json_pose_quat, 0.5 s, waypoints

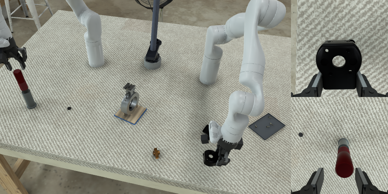R 474 -516 261, 0 4 -100, 31 -95 -4, 51. L 610 401 78, -1 -8 -100, -99 -12 1, 49. Camera 1250 253 989, -69 -16 -70, -23 97 0
{"right": {"position": [0.474, -0.516, 0.261], "rotation": [0.021, -0.988, -0.156, -0.004], "gripper": 0.051}, "left": {"position": [0.610, 0.401, 0.078], "rotation": [0.030, 0.749, -0.661, 0.023], "gripper": 0.049}}

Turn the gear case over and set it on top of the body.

{"right": {"position": [0.484, -0.412, 0.269], "rotation": [0.239, -0.971, 0.015, 0.007], "gripper": 0.082}, "left": {"position": [0.575, 0.283, 0.140], "rotation": [0.189, 0.810, -0.541, 0.125], "gripper": 0.039}}
